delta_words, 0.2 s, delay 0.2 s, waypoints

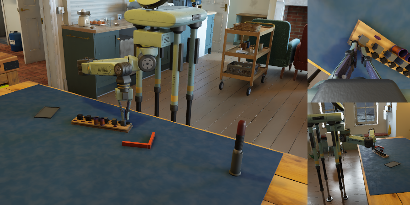R -134 651 1431, 3 99 -10, -97 0 -26, 9. Base. Camera 707, 1 37 93, 100 -2 0

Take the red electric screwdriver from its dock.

R up 12 tipaway 0 open 1 B500499500
